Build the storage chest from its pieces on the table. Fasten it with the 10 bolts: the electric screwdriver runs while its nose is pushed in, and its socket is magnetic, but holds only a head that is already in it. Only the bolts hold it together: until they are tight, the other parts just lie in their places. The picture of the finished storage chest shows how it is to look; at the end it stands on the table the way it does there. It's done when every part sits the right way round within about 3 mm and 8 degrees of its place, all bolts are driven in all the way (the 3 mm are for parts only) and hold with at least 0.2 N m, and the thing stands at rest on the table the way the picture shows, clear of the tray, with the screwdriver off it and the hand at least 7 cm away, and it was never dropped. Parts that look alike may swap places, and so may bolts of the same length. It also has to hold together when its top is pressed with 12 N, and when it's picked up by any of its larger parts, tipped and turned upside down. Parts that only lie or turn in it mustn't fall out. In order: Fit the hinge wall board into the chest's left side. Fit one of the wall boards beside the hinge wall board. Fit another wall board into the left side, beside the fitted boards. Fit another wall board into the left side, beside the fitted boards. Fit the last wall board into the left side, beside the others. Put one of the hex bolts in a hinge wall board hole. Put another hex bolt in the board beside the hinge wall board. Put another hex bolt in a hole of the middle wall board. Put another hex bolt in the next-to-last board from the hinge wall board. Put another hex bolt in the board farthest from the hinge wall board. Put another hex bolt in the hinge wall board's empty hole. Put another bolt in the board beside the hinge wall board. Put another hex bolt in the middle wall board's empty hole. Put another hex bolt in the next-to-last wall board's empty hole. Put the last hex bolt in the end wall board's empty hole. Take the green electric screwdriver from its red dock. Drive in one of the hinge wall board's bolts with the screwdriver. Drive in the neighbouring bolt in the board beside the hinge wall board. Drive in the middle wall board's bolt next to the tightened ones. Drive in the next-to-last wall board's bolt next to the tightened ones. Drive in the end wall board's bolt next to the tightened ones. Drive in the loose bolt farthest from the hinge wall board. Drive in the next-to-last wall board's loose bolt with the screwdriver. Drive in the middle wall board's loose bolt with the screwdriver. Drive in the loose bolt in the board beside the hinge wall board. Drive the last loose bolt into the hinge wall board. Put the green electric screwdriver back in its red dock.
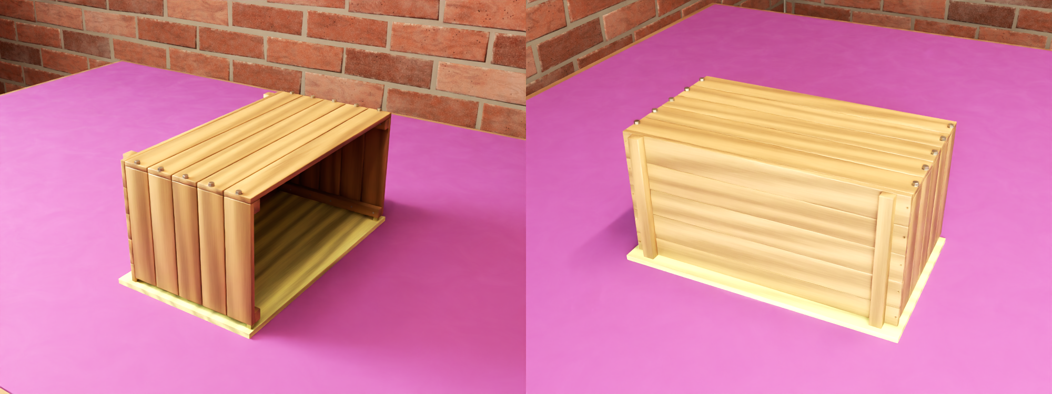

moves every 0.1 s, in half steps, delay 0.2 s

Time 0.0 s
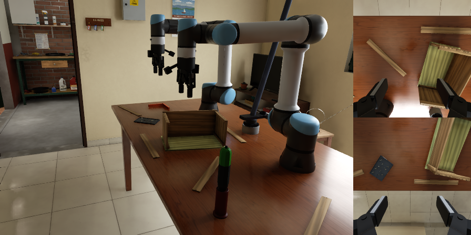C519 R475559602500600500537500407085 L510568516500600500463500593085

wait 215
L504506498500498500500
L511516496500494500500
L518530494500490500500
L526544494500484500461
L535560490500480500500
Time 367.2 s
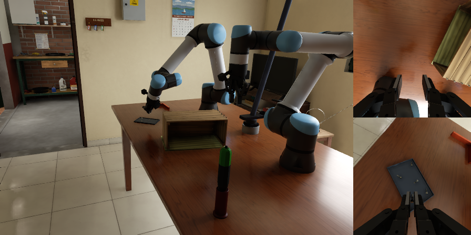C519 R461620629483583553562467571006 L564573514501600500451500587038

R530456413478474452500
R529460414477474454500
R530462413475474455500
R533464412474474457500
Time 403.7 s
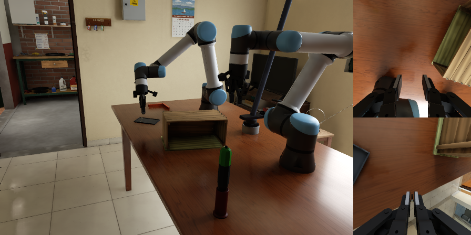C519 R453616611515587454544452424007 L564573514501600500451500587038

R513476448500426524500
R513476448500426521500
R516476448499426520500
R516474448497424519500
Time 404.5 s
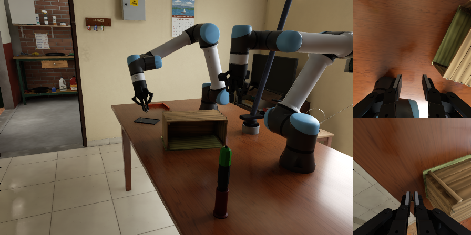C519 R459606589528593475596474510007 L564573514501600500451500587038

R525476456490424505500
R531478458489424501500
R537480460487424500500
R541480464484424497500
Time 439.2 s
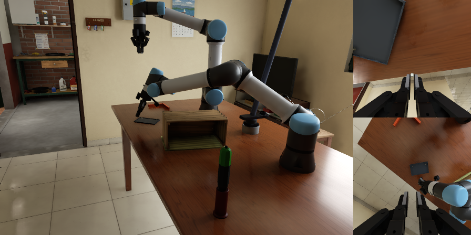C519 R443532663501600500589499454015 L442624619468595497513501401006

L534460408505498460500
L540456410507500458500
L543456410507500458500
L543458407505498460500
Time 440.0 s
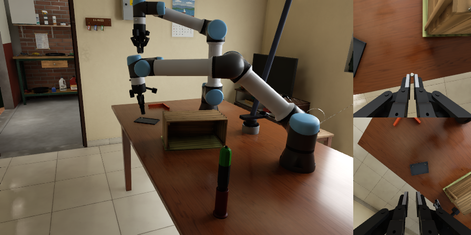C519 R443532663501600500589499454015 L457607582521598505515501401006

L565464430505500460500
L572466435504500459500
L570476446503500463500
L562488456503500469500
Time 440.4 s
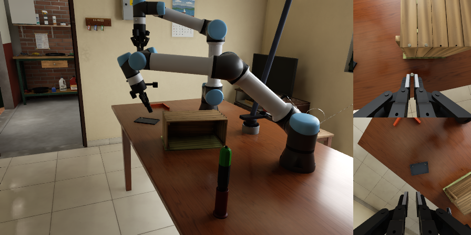C519 R443532663501600500589499454015 L470599566547588509516501401006

L547502469502500476500
L531510479502500483500
L519512490501500490500
L507514495
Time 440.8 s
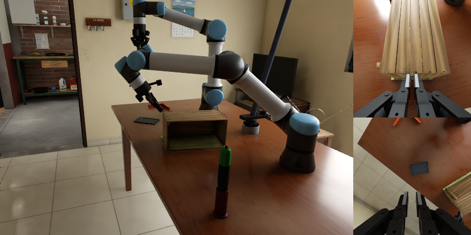C519 R443532663501600500589499454015 L483597557564576511517500401006

L501510498
hold
hold
hold
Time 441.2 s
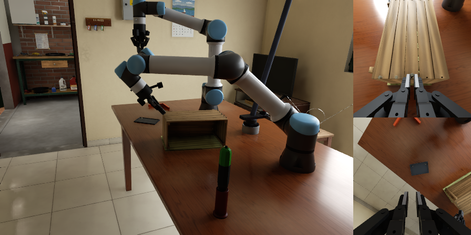C519 R443532663501600500589499454015 L484599556566575511517500401006

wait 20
L500502500
L499504502506500500500
L499506502510500501500
L498508499509500502500
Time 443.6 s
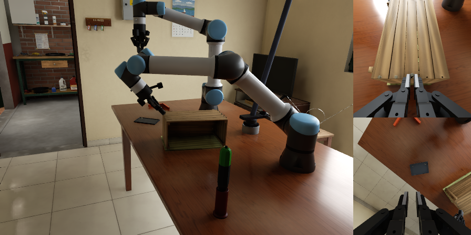C519 R443532663501600500589499454015 L483600557566574513517503401006

L497506500509500502500
L499506502
L500506500503500500500
L500506500502500501500
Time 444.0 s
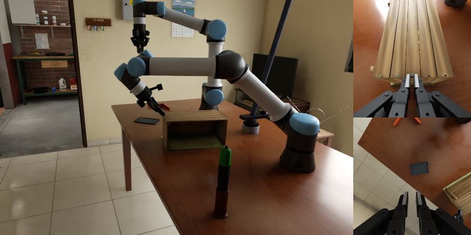C519 R443532663501600500589499454015 L483601557565574517517508402006

hold
L500502500
L500504500
hold
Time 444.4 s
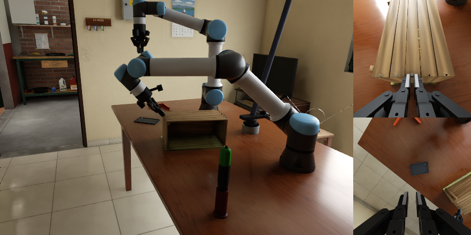C519 R443532663501600500589499454015 L483602557565574517517508402006

hold
L500502500
hold
hold
hold
L500504500
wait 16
L502502501
L503502500
hold
L503502500
hold
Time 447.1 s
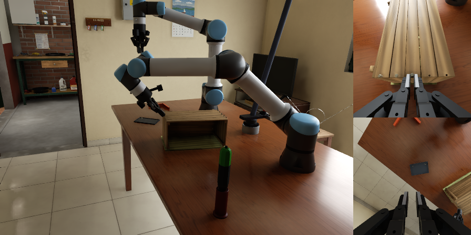C519 R443532663501600500589499454015 L483602557565574517517508402006

L502502501
L502504501
hold
hold
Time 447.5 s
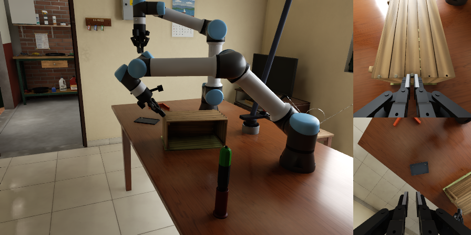C519 R443532663501600500589499454015 L483603557564574517517508402006

L502504501
hold
hold
hold
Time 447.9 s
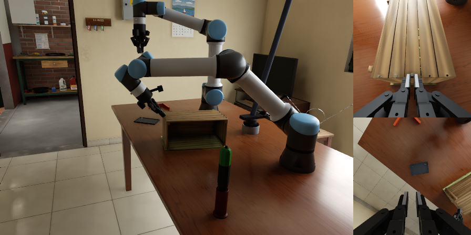C519 R443532663501600500589499454015 L483603557564574517517508402006

hold
hold
hold
hold
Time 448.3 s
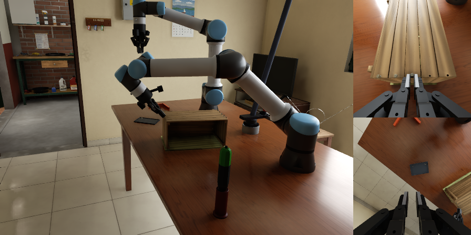C519 R443532663501600500589499454015 L483603557564574517517508402006

hold
hold
hold
hold
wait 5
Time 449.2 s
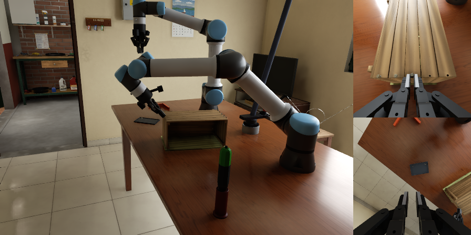C519 R443532663501600500589499454015 L483603557564574517517508402006

hold
hold
hold
hold
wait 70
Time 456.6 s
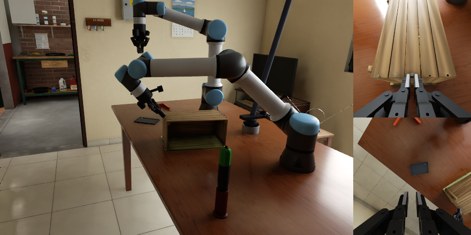C519 R443532663501600500589499454015 L483603557564574517517508402006

hold
hold
hold
hold
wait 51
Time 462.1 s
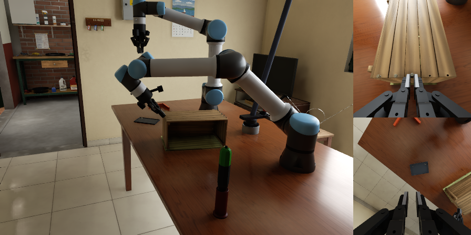C519 R443532663501600500589499454015 L483603557565574517517508402006

hold
hold
hold
hold
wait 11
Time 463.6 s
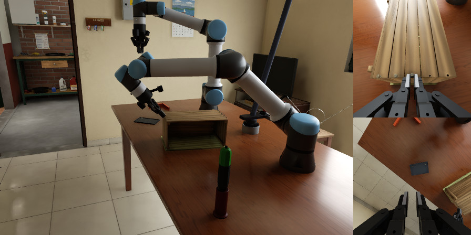C519 R443532663501600500589499454015 L483603557565574517517508402006

hold
hold
hold
hold
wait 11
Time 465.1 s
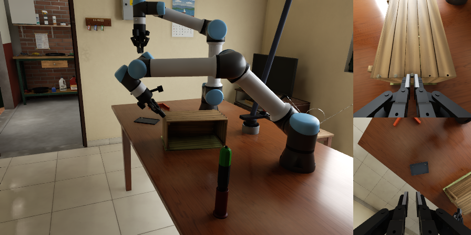C519 R443532663501600500589499454015 L483603557565574517517508402006

hold
hold
hold
hold
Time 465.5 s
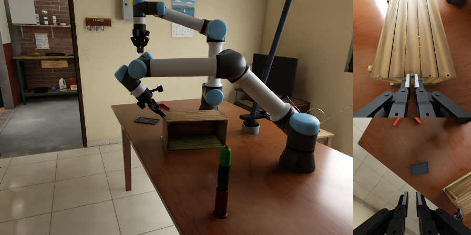C519 R443532663501600500589499454015 L483603557565574517517508402006

hold
hold
hold
hold
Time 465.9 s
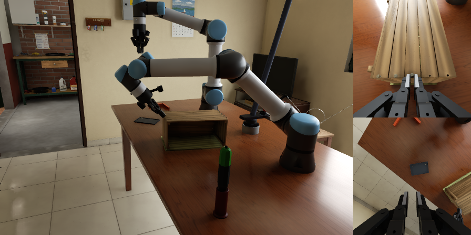C519 R443532663501600500589499454015 L483603557565574517517508402006

hold
hold
hold
hold
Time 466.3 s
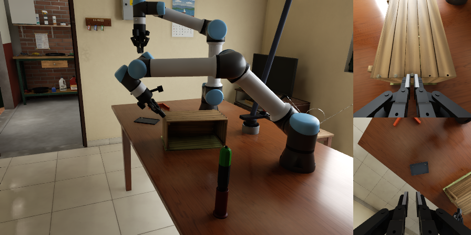C519 R443532663501600500589499454015 L483603557565574517517508402006

hold
hold
hold
hold
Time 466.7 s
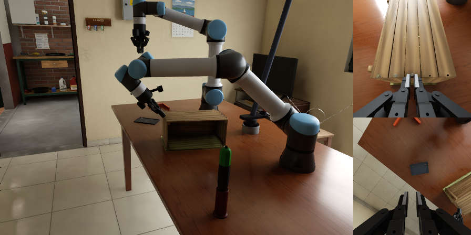C519 R443532663501600500589499454015 L483603557565574517517508402006

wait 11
R500502500 L501500498500500500508
R503508500502498501500
R505516497503494503500
R508532494508488507500
R511548493511482509508
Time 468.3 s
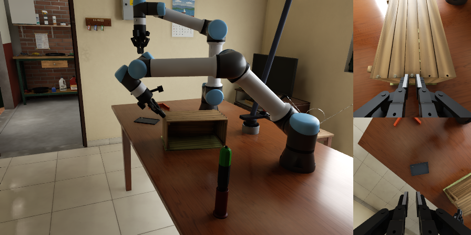C519 R443534663500600501590501456015 L484603557565574517517508402014

R518566492515476510500
R520582488518470513500 L499498502
R525590487521466515500 L499494502
R526594488524466515500 L497490500498498499500
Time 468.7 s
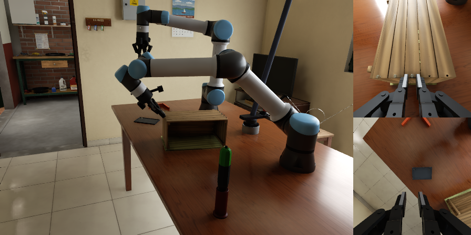C519 R447548661492599511596511473023 L484603557565574517517508402014

R526594488525466514500 L495482496496494499500
R527594487525466514500 L494476492493490499500
R527596487526466512500 L497468485484482500500
R526596488528466511500 L504468474477474502500
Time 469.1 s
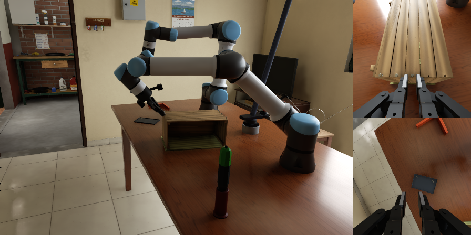C519 R453571658477594526597523504023 L482599555564575518523504403014

R526594491529468509500 L513466461469464505500
R526592491530470508500 L519468448462454507500
R526590491532470506500 L524470439458446509500
R528592489532470506500 L530474431457442510500
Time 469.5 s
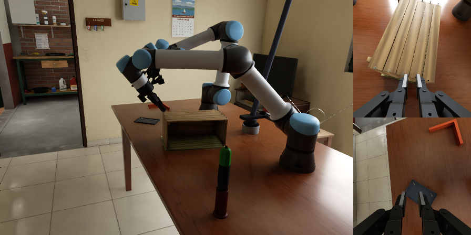C519 R458592656465585539592523532023 L486592546556581516551482416014

R526592488533472505500 L534472429460438513500
R526594488534472503500 L536470431460436516500
R526594488533474502500 L536472431461436514500
R526594488533476502500 L537474426464434514500
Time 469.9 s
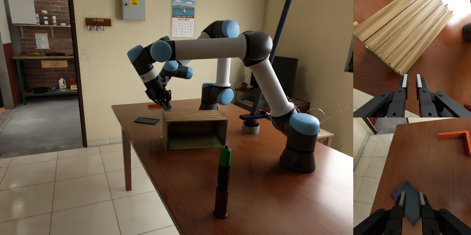C519 R464612653453573549582514556023 L493586531541590513584468457014

R521588491530480502500 L536474428469432515500
R514578493526484501500 L533474431472432518500
R510564495517488499500 L533476431474432518500
R507550495511492499500 L534474429476430519500
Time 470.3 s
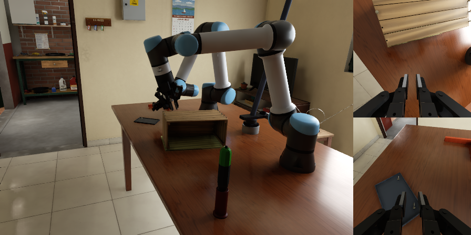C519 R468630651446562556573501569023 L501580515525597509596475512014

R503532497 L533476431479430519500
R501520498 L530478434484434518500
L525480443489442516500
R500502500 L522480453491454513500
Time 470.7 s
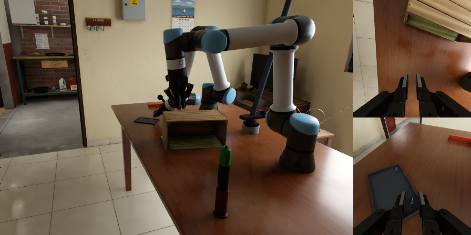C519 R469636651444560557571499570023 L508576500508600504579491561014

L514486465492468509500
L508492478495480506500
L503496490497490503500
hold
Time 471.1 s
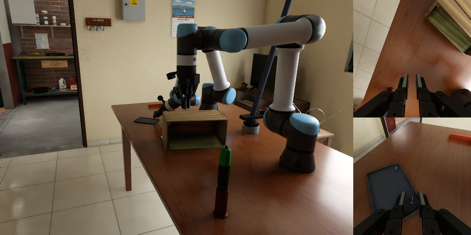C519 R469636651444560557571499570023 L510573493501600501563499577014

L500500500
hold
hold
L500500500
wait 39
R500500500500500500487
R498504499500502500500
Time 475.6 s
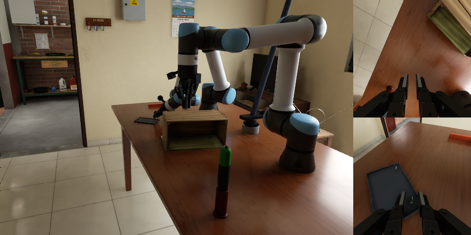C519 R469636651444560557571499570023 L510573493501600500563499577014

R498506499500504500500
R498508499500504500500
R498508499
R498508499
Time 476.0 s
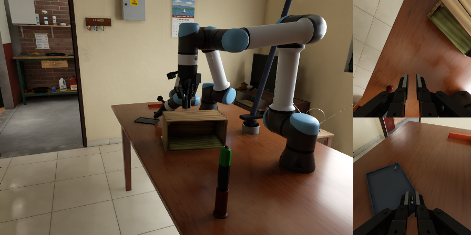C519 R468638651446560558573499569009 L511573493501600500563499577014

R500508500
R500508500
hold
R500504500
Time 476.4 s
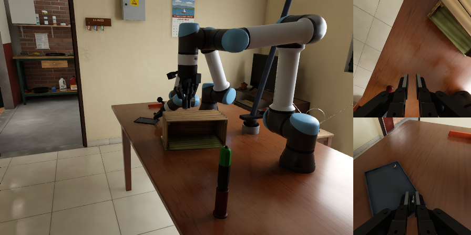C519 R468639651446560558573499569009 L511573493501600500563499577014

hold
R500502500
R500502500
R500504500
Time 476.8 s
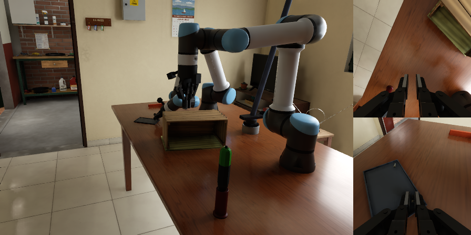C519 R468640651446560558573499569009 L511573493501600500563499577014

hold
R500502500
hold
hold
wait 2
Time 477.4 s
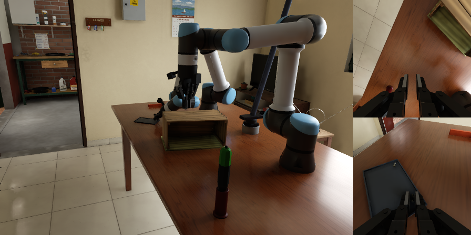C519 R468640651446560558573499569009 L511573493501600500563499577014

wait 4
R500502500500502500491
hold
R500500500500500500500
hold
hold
hold
